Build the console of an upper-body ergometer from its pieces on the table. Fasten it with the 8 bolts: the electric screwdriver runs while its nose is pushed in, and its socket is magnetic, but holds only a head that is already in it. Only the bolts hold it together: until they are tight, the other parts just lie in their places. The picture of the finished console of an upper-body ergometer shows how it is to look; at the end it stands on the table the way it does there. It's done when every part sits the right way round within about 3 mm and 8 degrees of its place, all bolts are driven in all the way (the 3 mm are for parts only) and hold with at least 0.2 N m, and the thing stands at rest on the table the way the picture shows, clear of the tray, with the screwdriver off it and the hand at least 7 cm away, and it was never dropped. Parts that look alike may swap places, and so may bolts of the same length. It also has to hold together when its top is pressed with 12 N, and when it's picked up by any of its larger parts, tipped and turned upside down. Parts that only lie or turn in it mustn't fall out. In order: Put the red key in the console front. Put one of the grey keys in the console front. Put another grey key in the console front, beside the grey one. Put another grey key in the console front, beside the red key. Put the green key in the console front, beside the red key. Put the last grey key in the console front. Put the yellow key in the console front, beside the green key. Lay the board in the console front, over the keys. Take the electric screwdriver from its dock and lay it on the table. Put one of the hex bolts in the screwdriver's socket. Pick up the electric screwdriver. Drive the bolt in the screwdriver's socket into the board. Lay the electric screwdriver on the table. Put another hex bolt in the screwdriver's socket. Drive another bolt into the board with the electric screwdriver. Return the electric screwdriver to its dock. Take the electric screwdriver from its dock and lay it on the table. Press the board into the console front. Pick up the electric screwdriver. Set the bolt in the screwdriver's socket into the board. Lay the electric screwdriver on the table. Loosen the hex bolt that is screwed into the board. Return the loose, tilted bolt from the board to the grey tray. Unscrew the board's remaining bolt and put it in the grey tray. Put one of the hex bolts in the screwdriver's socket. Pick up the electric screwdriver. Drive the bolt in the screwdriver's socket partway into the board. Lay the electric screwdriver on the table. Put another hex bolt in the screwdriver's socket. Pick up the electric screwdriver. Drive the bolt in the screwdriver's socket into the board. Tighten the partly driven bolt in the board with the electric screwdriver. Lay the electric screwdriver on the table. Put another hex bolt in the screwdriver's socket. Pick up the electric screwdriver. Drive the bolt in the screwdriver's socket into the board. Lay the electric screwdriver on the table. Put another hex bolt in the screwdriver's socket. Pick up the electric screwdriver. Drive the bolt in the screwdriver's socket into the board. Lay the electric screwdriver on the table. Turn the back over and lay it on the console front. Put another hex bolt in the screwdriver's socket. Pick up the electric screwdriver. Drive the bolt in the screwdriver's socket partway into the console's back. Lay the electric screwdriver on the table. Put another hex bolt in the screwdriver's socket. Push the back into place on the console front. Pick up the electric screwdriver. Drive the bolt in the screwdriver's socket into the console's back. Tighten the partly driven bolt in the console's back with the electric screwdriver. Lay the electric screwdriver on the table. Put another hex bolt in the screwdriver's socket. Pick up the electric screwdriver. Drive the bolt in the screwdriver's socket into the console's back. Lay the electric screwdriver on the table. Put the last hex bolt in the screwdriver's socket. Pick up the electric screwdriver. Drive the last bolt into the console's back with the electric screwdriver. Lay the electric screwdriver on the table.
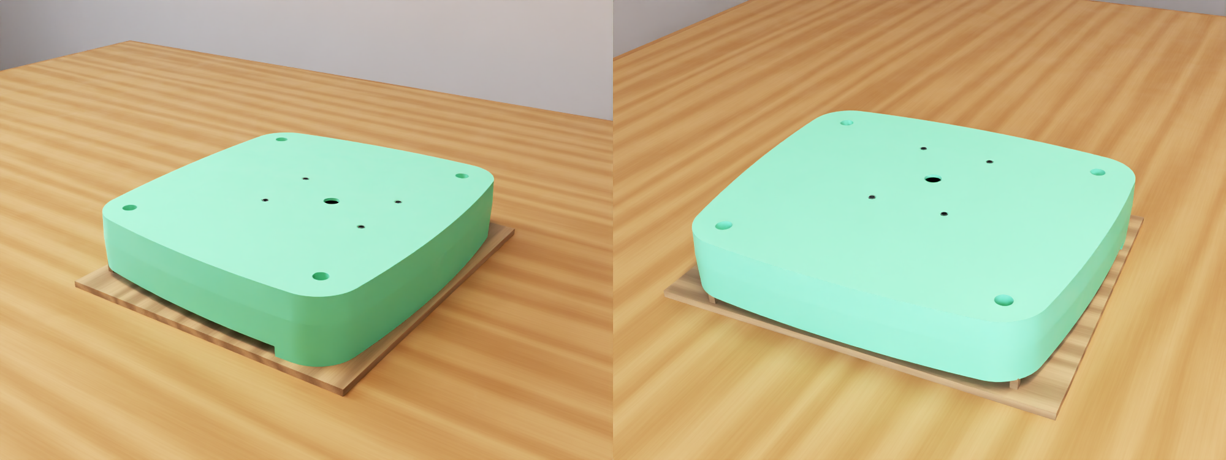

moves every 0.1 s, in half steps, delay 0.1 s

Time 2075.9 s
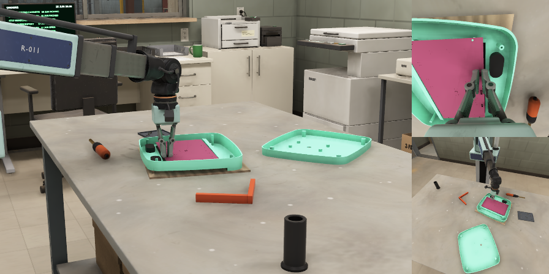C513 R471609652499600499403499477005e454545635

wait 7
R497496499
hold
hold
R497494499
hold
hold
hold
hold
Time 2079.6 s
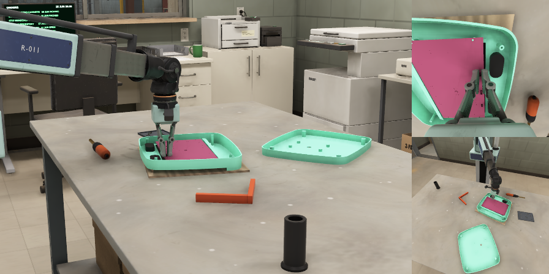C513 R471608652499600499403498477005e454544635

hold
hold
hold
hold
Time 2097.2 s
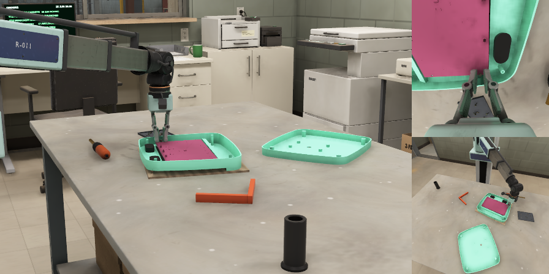C513 R464609696498600499402498478013e451545676

R500500500
hold
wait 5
R500500500500502500487
hold
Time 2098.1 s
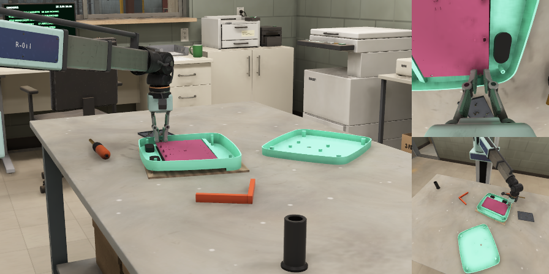C513 R464609696499600499402498478013e451546676

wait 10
R500498500
hold
R500496500
hold
R502494499
hold
hold
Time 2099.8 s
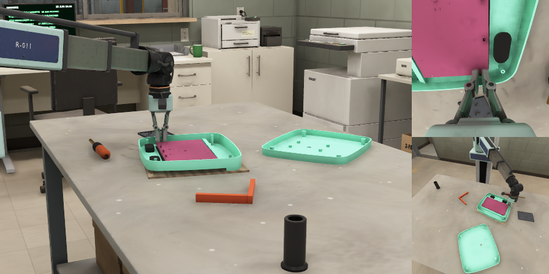C513 R464609696498600499402498479006e451546676

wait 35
R499498498
hold
hold
hold
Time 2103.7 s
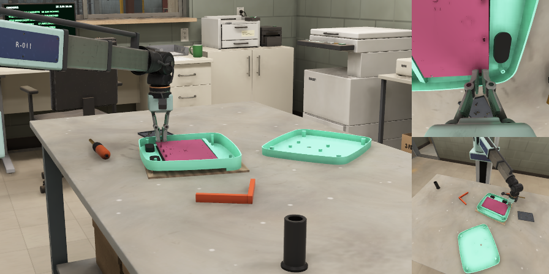C513 R464609696498600499402498479006e451545676

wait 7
R500496500500492500500
R499496498500478500500
R501496497500466500500
R501496497500460500500
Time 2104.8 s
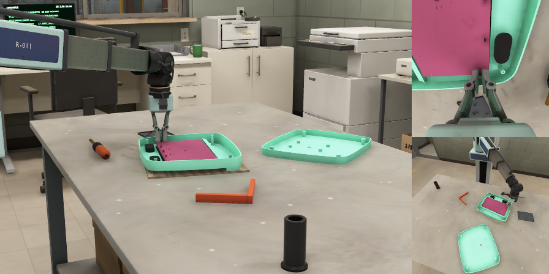C513 R464609696498600499403498477006e451546676

R502496499499458498500
R500496500499456498500
R500496500497456499500
R500496500498456501500
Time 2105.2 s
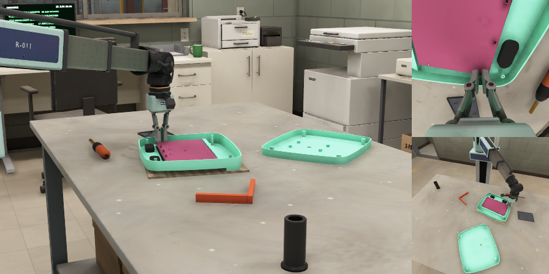C513 R464609696499600499412499452006e451545676

R500496500500464500500
R500496500500478500500
R500500500500490500500
hold
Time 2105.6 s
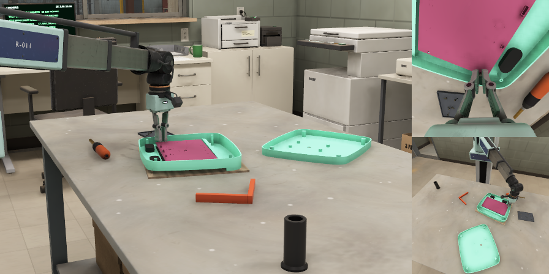C513 R464608697499600498424498435006e451545676

hold
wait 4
R500500500500498500500
R500500500500488500500
R500498500500474500500
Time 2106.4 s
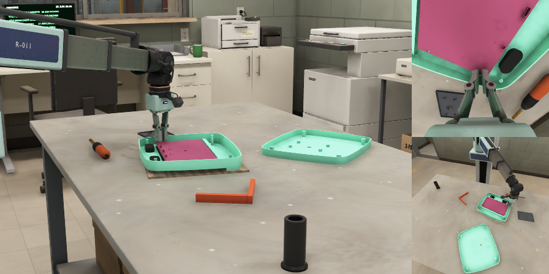C513 R464609697499600498426498432006e451545676

R500498500500462500500
R500498500500458500500
R500500500500456500500
R500500500500456500500
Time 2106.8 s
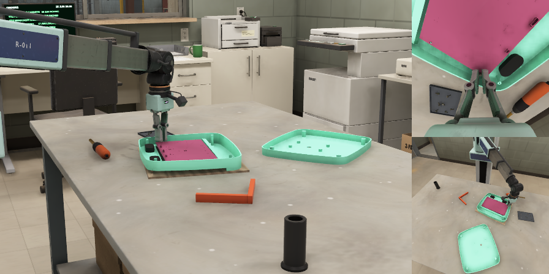C513 R464608697500600498440498420006e451545676

R500500500500456500500
R500502500500458500500
R500502500500470500500
hold
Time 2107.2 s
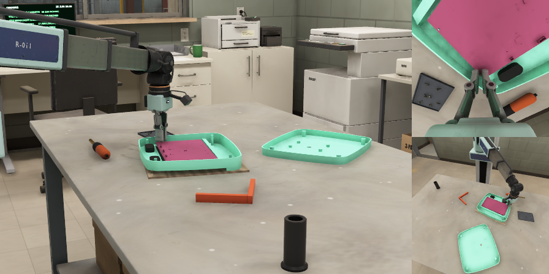C513 R464608697500600499463499407006e451545676

hold
hold
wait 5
R500500500498492501500
R500500500498478501500
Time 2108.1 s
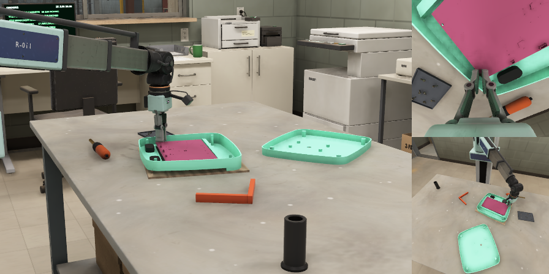C513 R464609697500600499470499405006e451545676

R500500500498466501500
R500500500500458500500
R500498500500458500500
R500498500500456500500
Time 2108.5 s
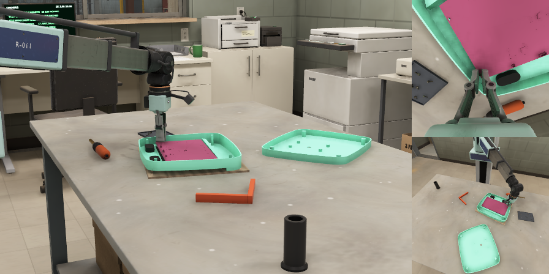C513 R464609697500600498486498401006e451545676

R500500500500456500500
R500500500500456500500
R500500500500466500500
R500500500500480500500
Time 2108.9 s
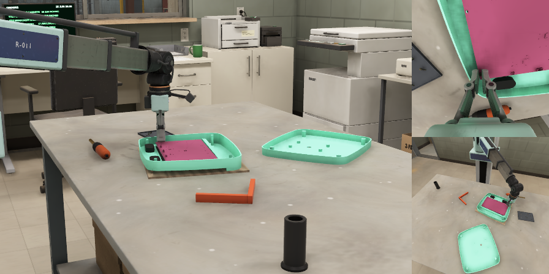C513 R463609698501600499512499401006e451545676

hold
hold
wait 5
R500500500500498500500
R500500500500490500500
